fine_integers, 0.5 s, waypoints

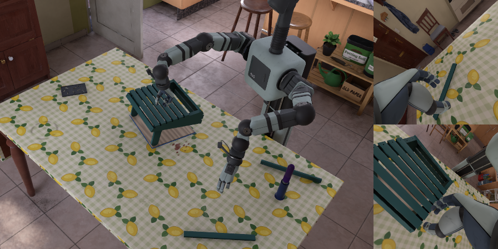R 610 -117 278, 43 -2 -90, -90 3 -43, 29, tips 13 19 104, 20 60 105, 6 61 105, -8 34 55. L 567 383 201, -4 -4 -100, -82 -56 6, 44, tips 13 -11 104, 20 -68 105, 5 -68 105, -8 -34 55. Base. Camera 1253 1102 1449, -40 -61 -69, -87 49 7
60976,-11663,27790,-19514,20135,-4567,2908,1270,1880,10404,1973,6016,10491,572,6079,10477,-848,3373,5512,56683,38282,20087,27331,-14395,-298,4377,1263,-1140,10449,2016,-6771,10525,540,-6784,10525,-811,-3364,5527,0,0,0

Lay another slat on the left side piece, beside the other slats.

60992,-11684,27788,-19518,20144,-4560,2885,1289,1890,10408,1972,6069,10490,570,6132,10476,-830,3344,5494,61068,50152,6327,30205,-8414,71,4422,1277,-1108,10449,2014,-6794,10526,535,-6714,10520,-813,-3363,5537,1,6,3
